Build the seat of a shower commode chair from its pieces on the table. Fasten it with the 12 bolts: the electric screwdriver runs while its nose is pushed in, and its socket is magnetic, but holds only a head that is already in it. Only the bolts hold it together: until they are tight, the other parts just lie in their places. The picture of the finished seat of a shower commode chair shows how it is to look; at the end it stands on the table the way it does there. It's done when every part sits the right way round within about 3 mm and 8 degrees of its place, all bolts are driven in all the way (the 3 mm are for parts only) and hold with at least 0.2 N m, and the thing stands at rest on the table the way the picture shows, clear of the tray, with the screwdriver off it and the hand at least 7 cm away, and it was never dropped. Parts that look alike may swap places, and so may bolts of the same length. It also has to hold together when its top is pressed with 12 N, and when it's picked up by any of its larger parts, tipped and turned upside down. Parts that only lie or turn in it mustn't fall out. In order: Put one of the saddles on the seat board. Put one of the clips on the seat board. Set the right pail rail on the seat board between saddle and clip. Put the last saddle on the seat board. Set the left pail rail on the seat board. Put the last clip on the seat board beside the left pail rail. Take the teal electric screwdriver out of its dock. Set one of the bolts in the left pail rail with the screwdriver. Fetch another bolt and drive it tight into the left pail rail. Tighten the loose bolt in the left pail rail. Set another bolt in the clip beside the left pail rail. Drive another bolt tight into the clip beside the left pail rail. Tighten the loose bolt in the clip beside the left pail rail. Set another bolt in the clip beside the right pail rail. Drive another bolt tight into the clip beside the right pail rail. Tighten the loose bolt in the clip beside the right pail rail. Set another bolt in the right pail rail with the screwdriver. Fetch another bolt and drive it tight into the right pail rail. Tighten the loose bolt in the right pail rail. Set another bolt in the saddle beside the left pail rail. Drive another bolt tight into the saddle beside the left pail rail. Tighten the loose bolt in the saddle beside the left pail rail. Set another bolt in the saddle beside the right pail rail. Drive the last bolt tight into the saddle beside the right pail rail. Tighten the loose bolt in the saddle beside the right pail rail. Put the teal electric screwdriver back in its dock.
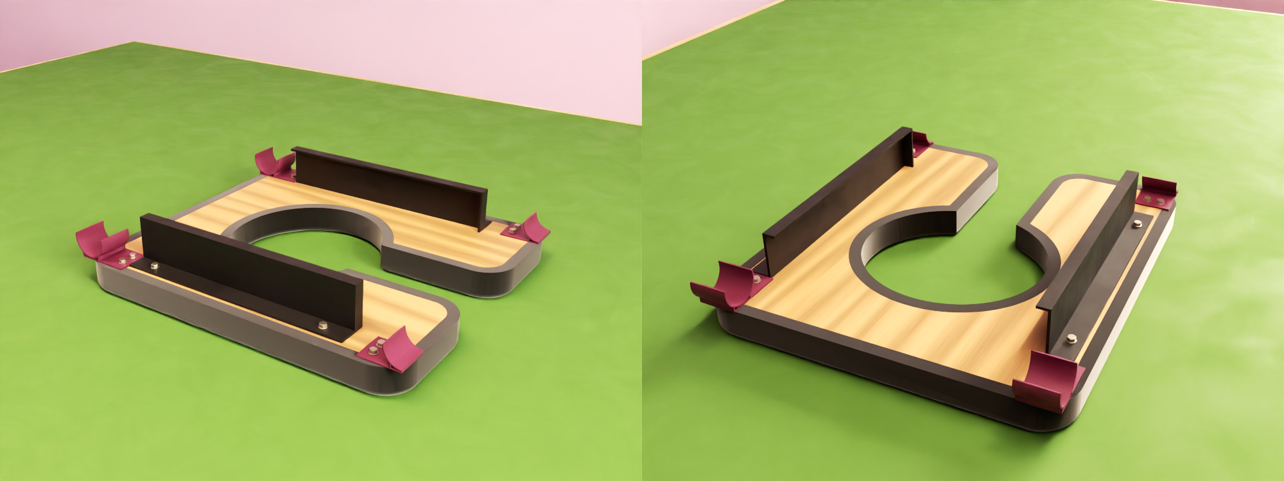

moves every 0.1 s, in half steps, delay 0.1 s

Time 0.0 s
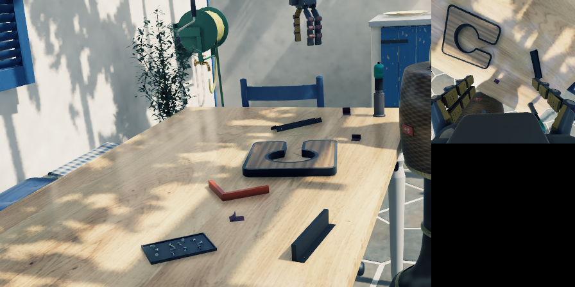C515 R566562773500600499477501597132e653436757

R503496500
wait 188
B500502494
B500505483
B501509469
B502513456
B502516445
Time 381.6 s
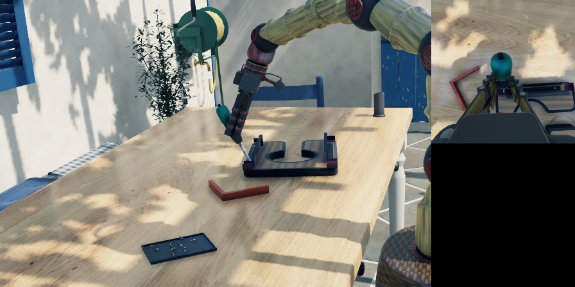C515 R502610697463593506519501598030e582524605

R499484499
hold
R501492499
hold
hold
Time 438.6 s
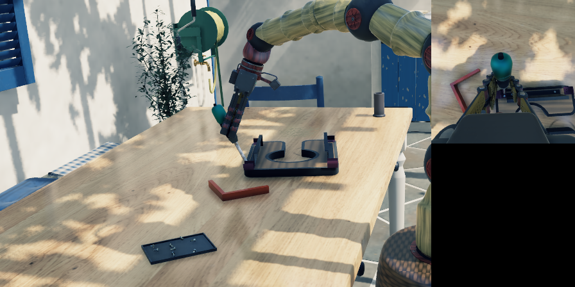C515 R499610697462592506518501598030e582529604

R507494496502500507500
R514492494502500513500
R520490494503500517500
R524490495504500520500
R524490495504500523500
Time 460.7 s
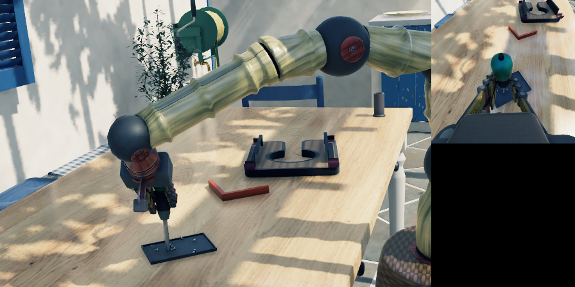C515 R459614567507569572600500491030e553536541

R479488538467498480500
R471496555449494472500
R471504563440490474500
R480510563437486482500
R485516560436482492500
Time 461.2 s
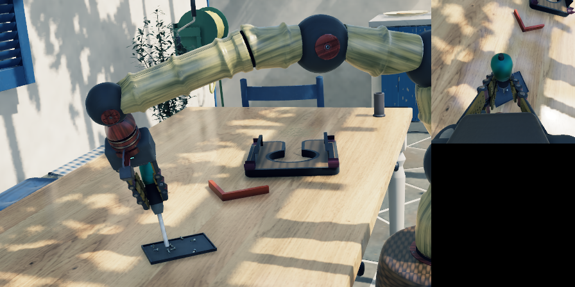C515 R453614577519587546598480499030e544535551

R492520555438480502500
R498524552440480512500
R501524542447480519500
R504520531455484521500e519512553
R503510517474490516500
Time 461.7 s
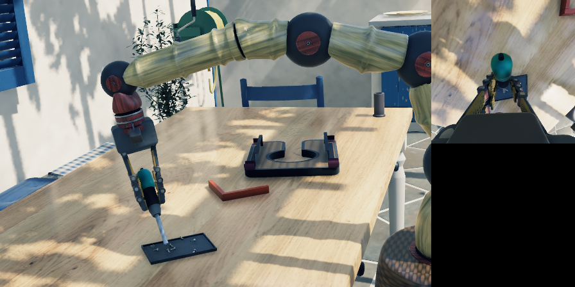C515 R451621591512599496596489526030e544535571

R503500508489496509500
R503494500499498501500
hold
R501496501
hold
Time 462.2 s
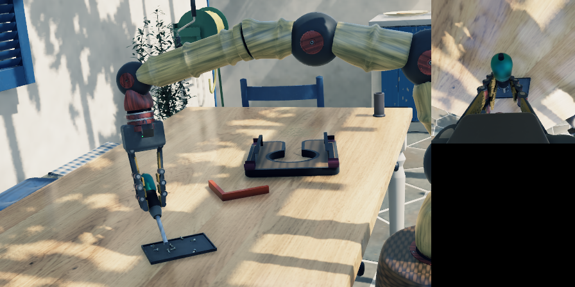C515 R451623593506599484595500531030e547536575

hold
hold
hold
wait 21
R501496499501500499500
R500498494503500491500
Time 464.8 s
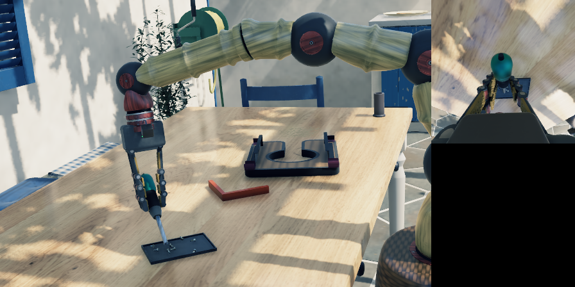C515 R451623593506599484595499531030e547536575

R497502492504500487500
R496506493507502484500
R500506497507506484500
R503504497505508486500
R504500498504508490500
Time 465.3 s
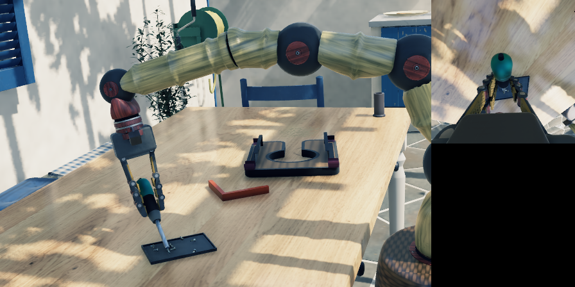C515 R450625591518598489595486528030e539540574

R504496496
R505496494
R505494494
R506496497
R503498497
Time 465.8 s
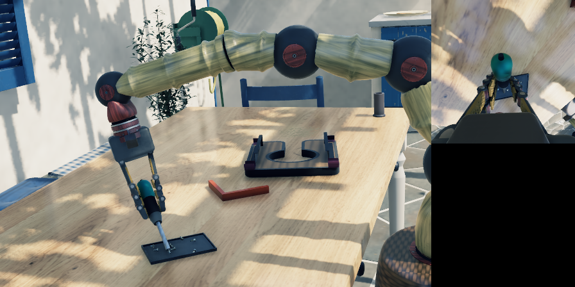C515 R450626590521597489595482526030e537541573

R503500497
R504500498499498501500
R507498498497496509500
R510498498495488520500
R511498497491482530500
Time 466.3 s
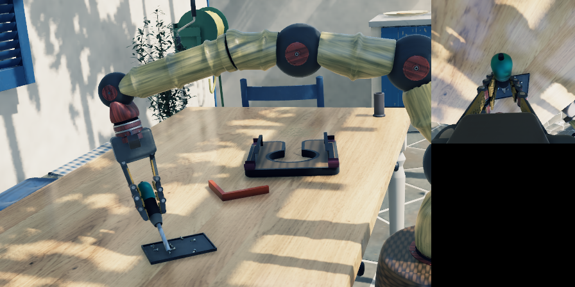C515 R451626589517598488595487528030e539541573

R511498497488478533500
R508498497487476534500
R507498496487476534500
R507498496490480529500
R507496498495486520500
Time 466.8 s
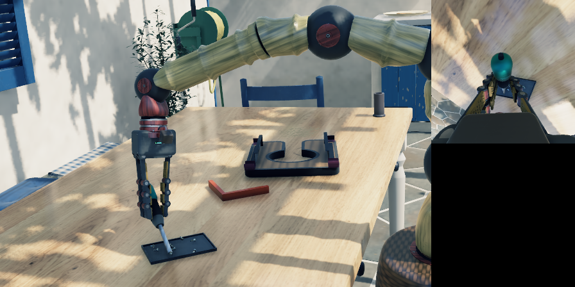C515 R453626588491597477586519546030e555533573

R506496497499494507500
R503496494507508487500
R501496493512520473500
R500496492514524467500
R501496493515524470500
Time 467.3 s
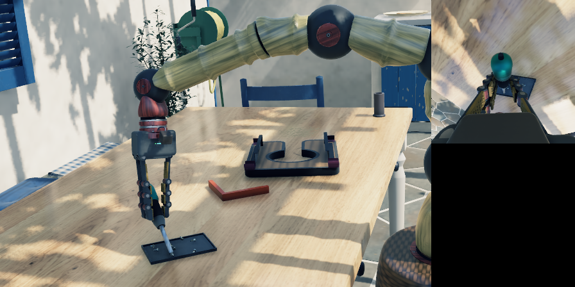C515 R453627586498598479590511542030e555533572

R503494494513520474500
R505496494511516480500
R505496494507508490500
R505494494
hold
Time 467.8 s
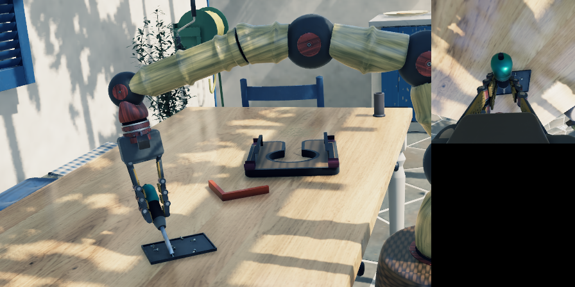C515 R453626584514598487595491530030e545536571

R504494496
R504492496
R504492496
R504494496
R503494497
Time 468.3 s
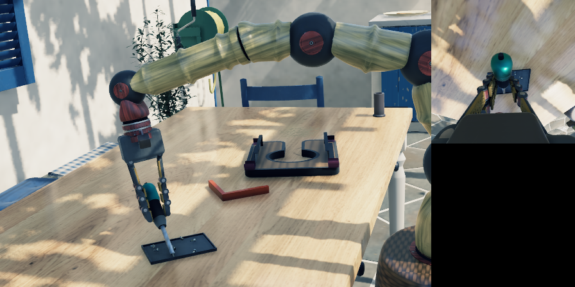C515 R454626584513598488595491530030e546535570

R503494497
R501490501
R502484507
R505478513
R510476515
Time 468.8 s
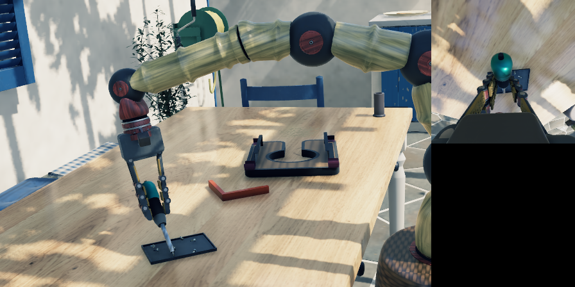C515 R454624584513598487595491530030e545535570

R513480512
R510488507
hold
hold
hold
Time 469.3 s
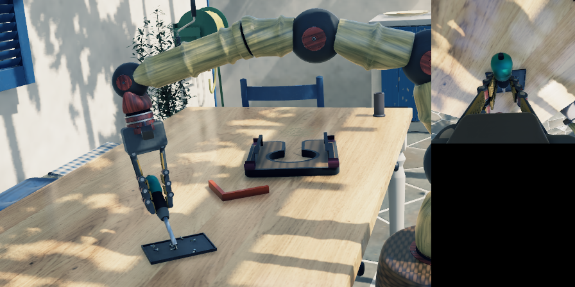C515 R455622586513598487595491530030e547534571

hold
hold
hold
hold
hold
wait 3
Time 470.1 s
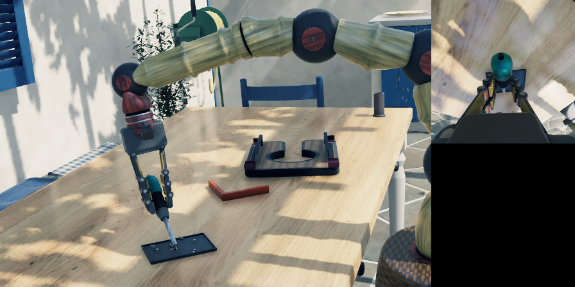C515 R455622586513598487595491530030e547534571

hold
hold
hold
hold
hold
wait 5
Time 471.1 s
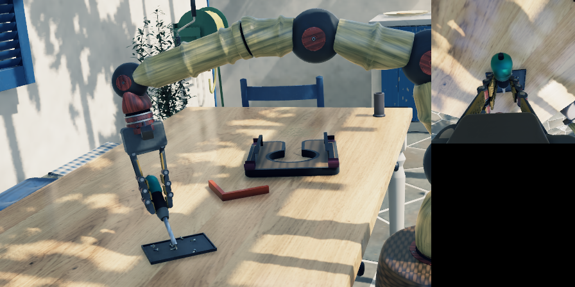C515 R455622586513598487595491530030e547534571

hold
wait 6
R503492503
R507486507501504499500e494512503
R516478512506510497500
R529466522508516494500
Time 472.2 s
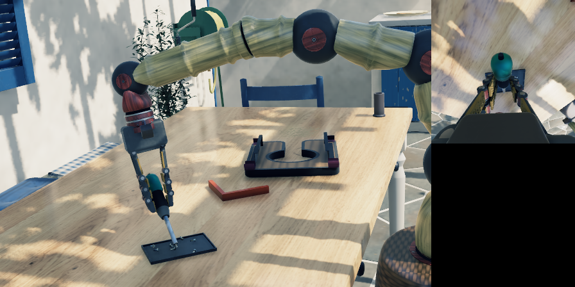C515 R456621587514598487595490528030e547534571

R542456534511520491500
R555452546514524491500
R566452553515528490500
R573456560514528488500
R573462565514526488500
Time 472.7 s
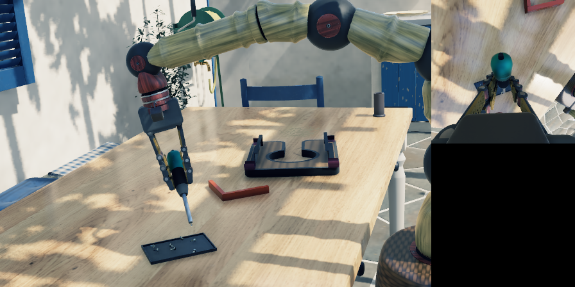C515 R469611598519598495598481506030e555528572

R576466568515526490500
R579468568515526490500
R579466568515526490500
R577466567515526490500
R576468568515524490500e524496512
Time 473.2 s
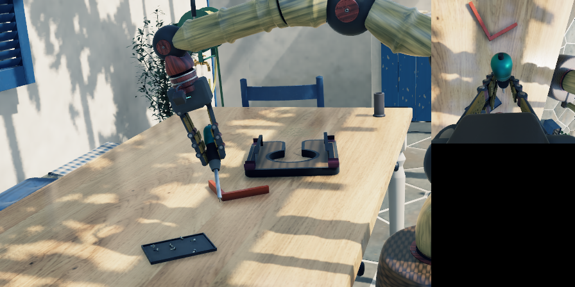C515 R489603615527596502594474479030e565522574

R577472569515524490500
R577474569515526490500
R576474568515526490500
R577476567515524490500
R579478565515524490500
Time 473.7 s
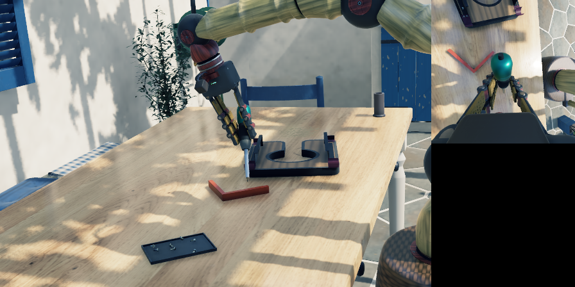C515 R511596635537593507583470453030e575519577

R577480567515524490500
R576480568517524491500
R576478568518526489500
R577476569518526489500
R577480569518526489500e505512524
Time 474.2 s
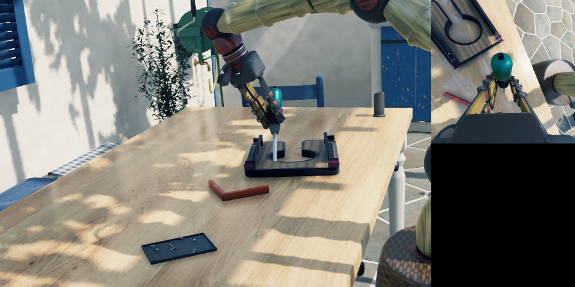C515 R531591653547588510567472431030e580517581

R576486571519528488500
R576490571519528488500
R576490571521528487500
R576492571521528487500
R573496568524530486500
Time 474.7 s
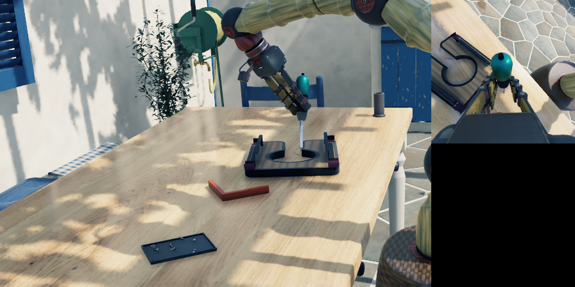C515 R549589670557582511546479414030e582519587

R567504563525532485500
R560512556526532484500
R550528544525530485500
R538538533524526486500
R525546518517518491500
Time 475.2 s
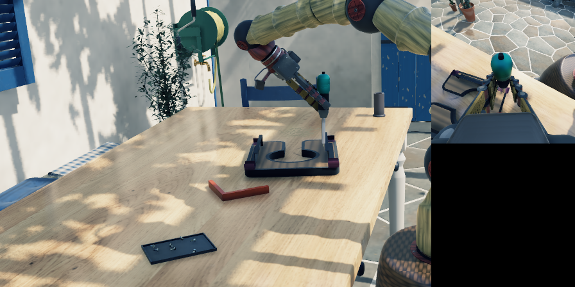C515 R565594685569572509517495402030e581524596

R513544507511510494500
R507538498
R501528496501502499500
R500514497
R500506497
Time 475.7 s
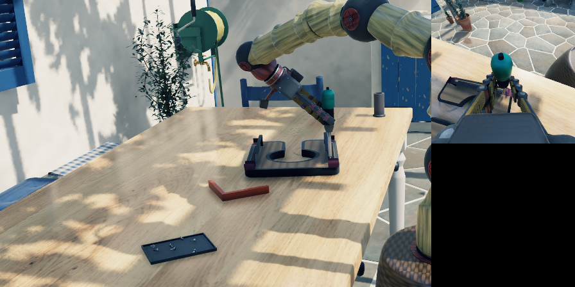C515 R567604686573568508510501401030e579529600

hold
hold
R501496499
hold
hold
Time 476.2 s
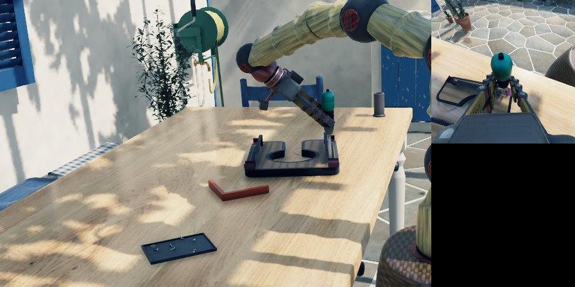C515 R567605686573568508510501401030e578529601

hold
R500494497
hold
hold
hold
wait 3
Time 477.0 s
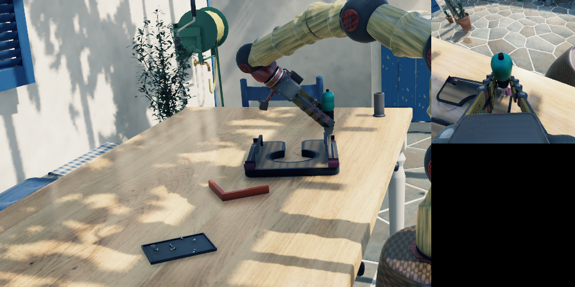C515 R567605686573568508510501401030e578530601

hold
hold
hold
hold
hold
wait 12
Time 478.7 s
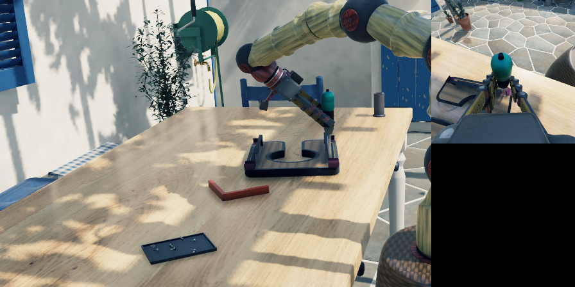C515 R567605686573568508510501401030e578530601

R501496499
R506498500
R506500500
R506500500
hold
R501498499
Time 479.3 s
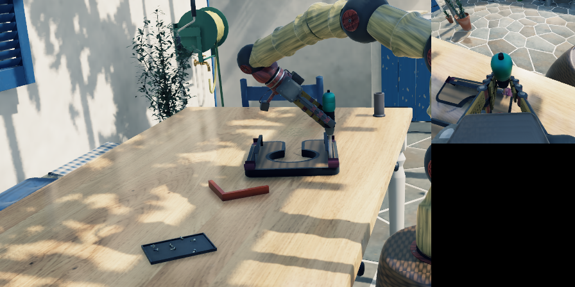C515 R568606687573568508510501400030e579530601

R500500497
R500500497
R500498497
R501498499
R501500496
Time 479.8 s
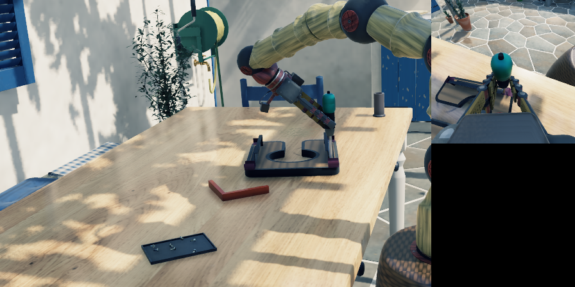C515 R568607687573568508510501401030e578530601

hold
R500496497
R500498497
hold
hold
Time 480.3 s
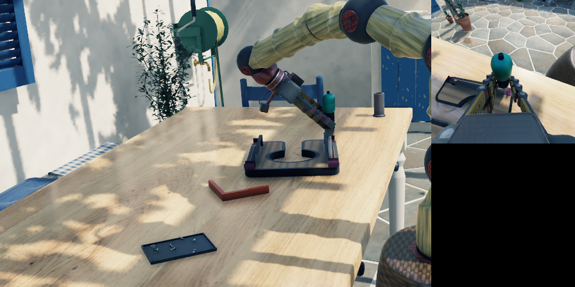C515 R568607687573568508510501400030e578530601

hold
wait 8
R501500496
R504500496
hold
R504498496
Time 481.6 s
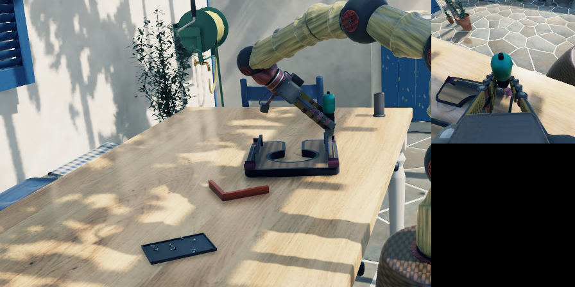C515 R568607687573568508510502401030e578530601

R504498496
hold
R503498497499500499500
hold
R501496499
R500494497
